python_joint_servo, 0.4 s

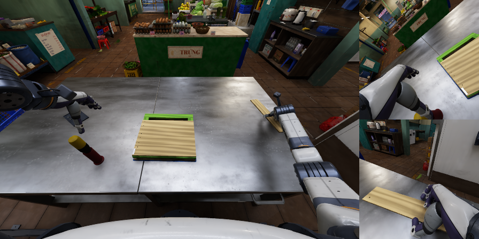R joints 37 40 -14 55 10 -53 89, 687 -603 13, 52 9 -85, 17 -99 0, 35, tips 15 12 111, 15 82 112, 6 44 74, -10 40 66, -21 39 60. L joints 74 87 -55 134 75 -79 48, 429 330 267, 0 0 -100, -100 0 0, 96, tips 15 12 123, 21 -106 124, 4 -106 125, -13 -107 122, -28 -104 102. Torso joints 638. Base. Head 0 48. Camera 129 0 588, 67 0 -74, 0 -100 0
right.servo_j([0.649, 0.692, -0.251, 0.955, 0.171, -0.924, 1.554])
right.gripper.move(0.035)
right.move_thumb(0.015, 0.012, 0.111)
right.move_index(0.015, 0.082, 0.112)
right.move_middle(0.006, 0.044, 0.074)
right.move_ring(-0.010, 0.040, 0.066)
right.move_little(-0.021, 0.039, 0.060)
left.servo_j([1.293, 1.519, -0.965, 2.345, 1.317, -1.377, 0.837])
left.gripper.move(0.096)
left.move_thumb(0.015, 0.012, 0.123)
left.move_index(0.021, -0.106, 0.124)
left.move_middle(0.004, -0.106, 0.125)
left.move_ring(-0.013, -0.107, 0.122)
left.move_little(-0.028, -0.104, 0.102)
torso.move(0.638)
base.move(0.000, 0.000, 0.000)
head.move(0.001, 0.837)

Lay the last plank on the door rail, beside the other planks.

right.servo_j([0.654, 0.681, -0.253, 0.919, 0.160, -0.895, 1.557])
right.move_thumb(0.015, 0.013, 0.110)
right.move_little(-0.021, 0.039, 0.059)
left.servo_j([1.293, 1.518, -0.965, 2.344, 1.316, -1.378, 0.837])
